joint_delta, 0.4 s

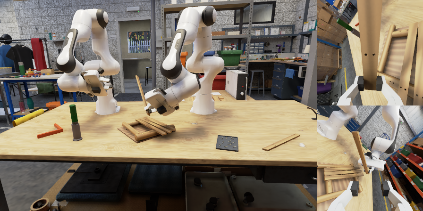R joints 3 -4 -10 157 84 92 -18, 407 -192 272, 1 100 -1, 71 0 71, 40. L joints 23 17 2 134 95 52 -14, 502 38 150, 0 -87 -50, -67 37 -64, 20. Camera 1460 197 436, -96 -11 -26, -10 99 -4

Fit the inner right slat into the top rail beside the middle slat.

R449521449465409555504510 L569518478458280316695480
